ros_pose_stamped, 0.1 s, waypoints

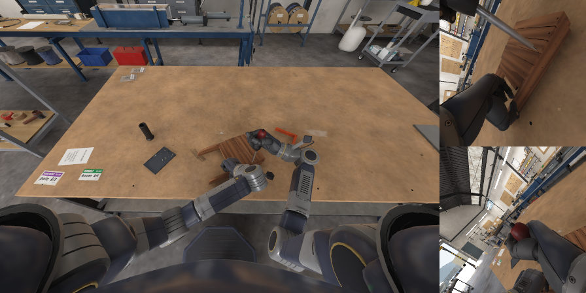R 441 -95 251, -23 97 3, 97 23 6, 0, tips 35 65 102, 20 38 68, 6 37 68, -9 32 64, -22 31 61. L 399 -43 53, -4 34 -94, -99 -13 0, 1, tips 18 -36 106, 18 -58 108, 6 -44 74, -10 -40 66, -22 -40 59. Base. Head 0 55. Camera 105 -1 698, 57 0 -82, 0 -100 0
right_pose: {position: {x: 0.4412, y: -0.0952, z: 0.2512}, orientation: {x: -0.416, y: -0.559, z: -0.461, w: 0.550}}
right_gripper: {position: 0.0000}
right_thumb: {thumb_x: 0.0351, thumb_y: 0.0653, thumb_z: 0.1020}
right_index: {index_x: 0.0205, index_y: 0.0382, index_z: 0.0680}
right_middle: {middle_x: 0.0060, middle_y: 0.0367, middle_z: 0.0680}
right_ring: {ring_x: -0.0086, ring_y: 0.0321, ring_z: 0.0638}
right_little: {little_x: -0.0217, little_y: 0.0306, little_z: 0.0612}
left_pose: {position: {x: 0.3993, y: -0.0433, z: 0.0530}, orientation: {x: -0.739, y: 0.651, z: 0.130, w: 0.116}}
left_gripper: {position: 0.0006}
left_thumb: {thumb_x: 0.0175, thumb_y: -0.0355, thumb_z: 0.1060}
left_index: {index_x: 0.0185, index_y: -0.0584, index_z: 0.1079}
left_middle: {middle_x: 0.0062, middle_y: -0.0439, middle_z: 0.0744}
left_ring: {ring_x: -0.0101, ring_y: -0.0402, ring_z: 0.0659}
left_little: {little_x: -0.0217, little_y: -0.0396, little_z: 0.0592}
base: {forward: 0.0000, left: 0.0000, turn_left: 0.000}
head: {pan: -0.001, tilt: 0.958}

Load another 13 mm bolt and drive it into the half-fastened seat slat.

right_pose: {position: {x: 0.4352, y: -0.0812, z: 0.2452}, orientation: {x: -0.416, y: -0.556, z: -0.462, w: 0.552}}
right_thumb: {thumb_x: 0.0331, thumb_y: 0.0697, thumb_z: 0.0992}
right_index: {index_x: 0.0219, index_y: 0.0461, index_z: 0.0560}
right_middle: {middle_x: 0.0063, middle_y: 0.0426, middle_z: 0.0579}
right_ring: {ring_x: -0.0106, ring_y: 0.0411, ring_z: 0.0548}
right_little: {little_x: -0.0215, little_y: 0.0396, little_z: 0.0485}
left_pose: {position: {x: 0.3988, y: -0.0436, z: 0.0532}, orientation: {x: -0.739, y: 0.651, z: 0.130, w: 0.116}}
left_gripper: {position: 0.0000}
left_thumb: {thumb_x: 0.0176, thumb_y: -0.0366, thumb_z: 0.1061}
left_index: {index_x: 0.0180, index_y: -0.0581, index_z: 0.1079}
left_middle: {middle_x: 0.0062, middle_y: -0.0440, middle_z: 0.0735}
left_ring: {ring_x: -0.0102, ring_y: -0.0401, ring_z: 0.0659}
left_little: {little_x: -0.0213, little_y: -0.0398, little_z: 0.0583}
base: {forward: 0.0002, left: -0.0001, turn_left: -0.001}
head: {pan: -0.007, tilt: 0.961}
